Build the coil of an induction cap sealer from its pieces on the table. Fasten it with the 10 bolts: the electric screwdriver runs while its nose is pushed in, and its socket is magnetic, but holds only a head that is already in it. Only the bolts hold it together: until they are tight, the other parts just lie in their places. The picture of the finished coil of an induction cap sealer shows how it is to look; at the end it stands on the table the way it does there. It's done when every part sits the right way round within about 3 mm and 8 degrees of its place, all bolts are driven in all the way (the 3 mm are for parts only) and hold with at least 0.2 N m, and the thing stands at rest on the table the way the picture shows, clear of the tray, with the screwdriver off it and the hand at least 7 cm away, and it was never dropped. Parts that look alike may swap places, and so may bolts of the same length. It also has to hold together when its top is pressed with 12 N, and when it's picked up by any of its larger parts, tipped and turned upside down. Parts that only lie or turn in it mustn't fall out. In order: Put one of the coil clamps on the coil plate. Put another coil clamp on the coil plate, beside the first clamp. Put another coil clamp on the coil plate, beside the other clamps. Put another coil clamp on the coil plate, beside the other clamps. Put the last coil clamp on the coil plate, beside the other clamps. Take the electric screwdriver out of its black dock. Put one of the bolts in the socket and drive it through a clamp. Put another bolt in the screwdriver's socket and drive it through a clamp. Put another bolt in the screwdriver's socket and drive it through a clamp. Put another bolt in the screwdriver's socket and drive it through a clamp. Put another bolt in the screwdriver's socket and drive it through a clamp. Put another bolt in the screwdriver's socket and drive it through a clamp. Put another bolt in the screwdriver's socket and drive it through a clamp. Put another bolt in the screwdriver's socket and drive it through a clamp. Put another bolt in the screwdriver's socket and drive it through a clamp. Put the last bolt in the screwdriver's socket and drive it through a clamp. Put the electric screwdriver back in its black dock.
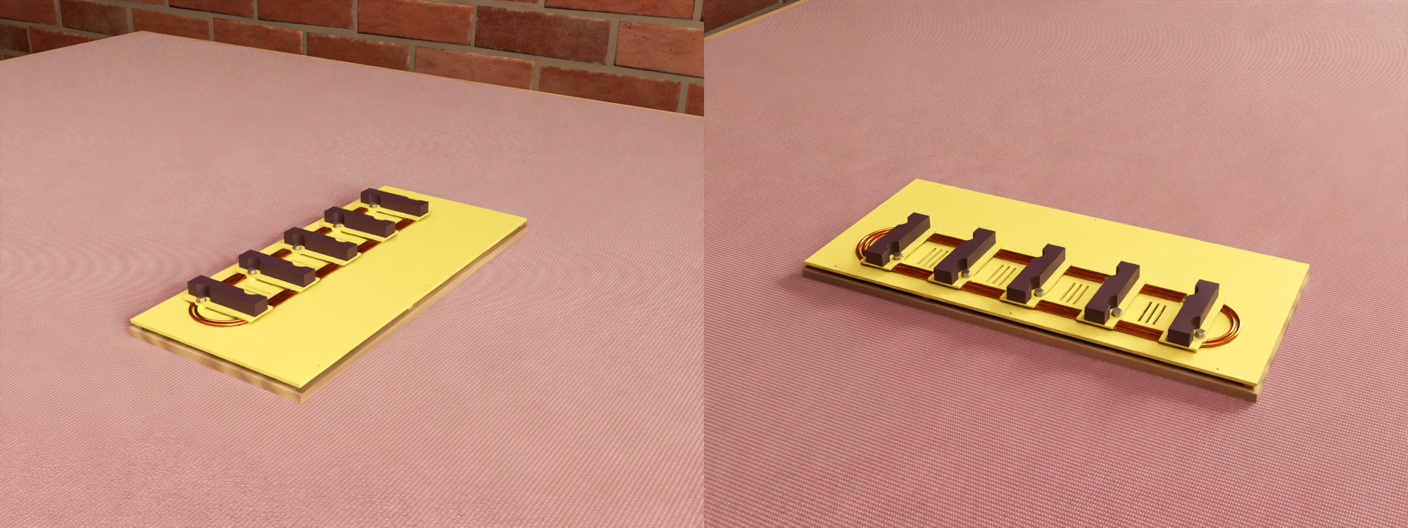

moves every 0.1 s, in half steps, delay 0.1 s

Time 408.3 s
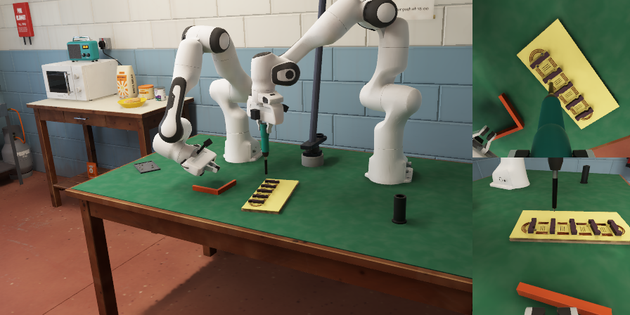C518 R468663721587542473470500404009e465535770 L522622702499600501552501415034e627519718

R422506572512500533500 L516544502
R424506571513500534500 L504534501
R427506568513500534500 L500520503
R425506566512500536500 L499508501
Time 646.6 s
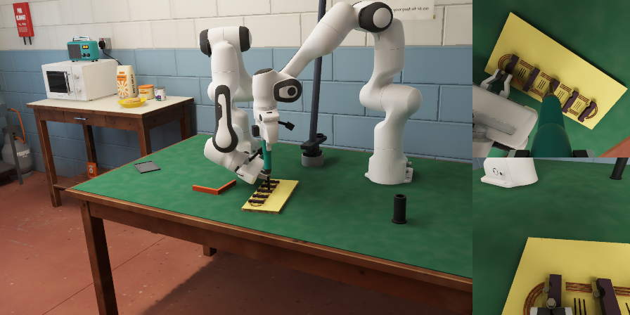C518 R523674716587544477475499403002e486537760 L521635690500600500521500402034e620521710

L501506499
hold
hold
hold
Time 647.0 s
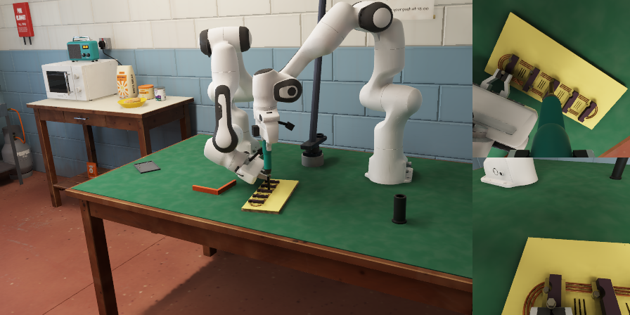C518 R523674716587544477475500403002e486537760 L521635690500600501521501402034e620521710

hold
hold
L503508500
hold
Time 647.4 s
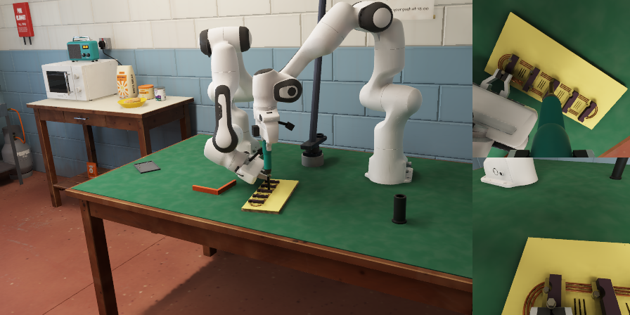C518 R523674716587544477475499403002e486537760 L521635690500600500521501402034e620521710

hold
L500506500
hold
hold
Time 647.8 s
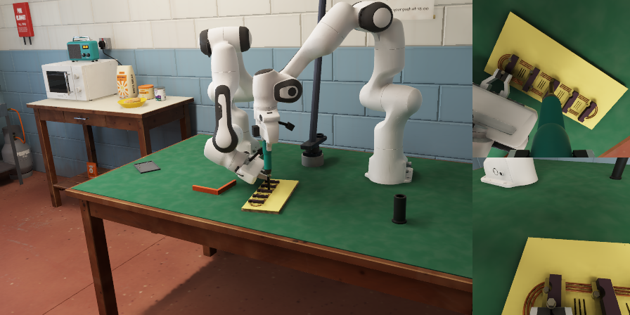C518 R523674716587544477475499403002e486537760 L521635690500600500521500402034e619521710

hold
hold
L501508499
hold
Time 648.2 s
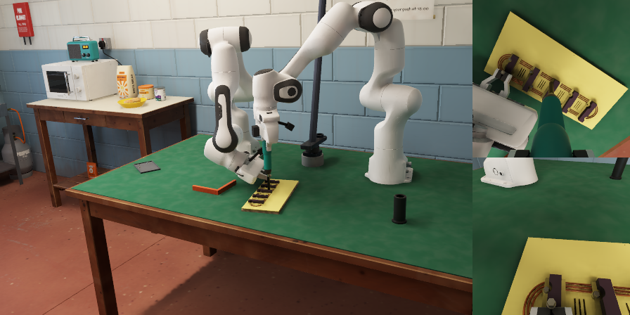C518 R523674716587544477475499403002e486537760 L521635690500600500521500402034e619521710

hold
hold
L503508500
hold
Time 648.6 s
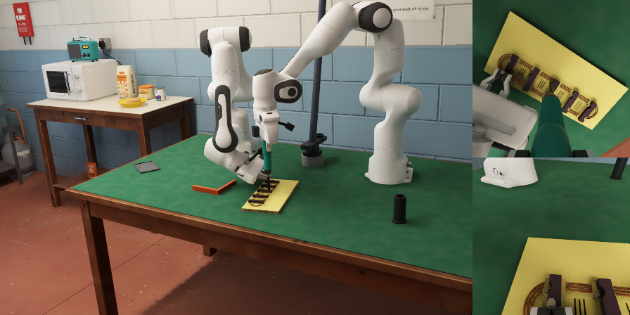C518 R523674716587544477475499403002e486537760 L521635690499600500521501402034e619521710

L501508499
hold
hold
hold
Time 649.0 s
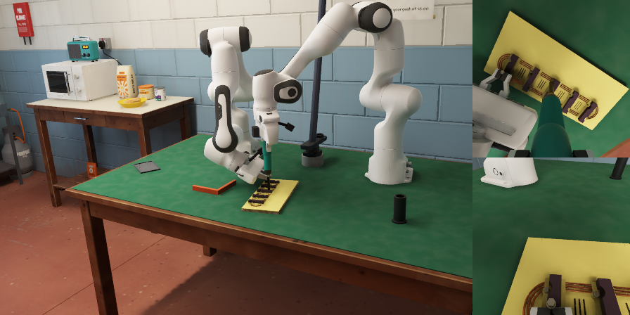C518 R523674716587544477475499403002e486537760 L521635690500600501521501402034e619521710

L503506500
L503508503
L501508501
hold
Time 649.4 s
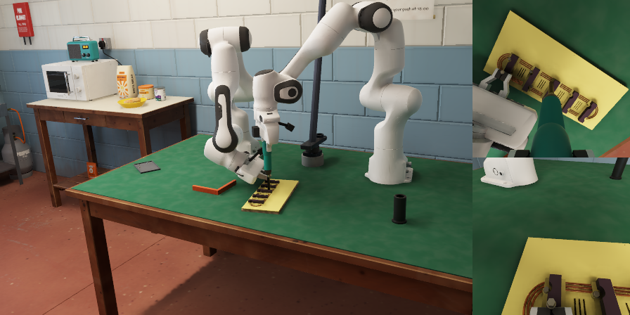C518 R523674716587544477475499403002e486537760 L521635690499600501521501402034e619521710

L500506500
hold
hold
hold
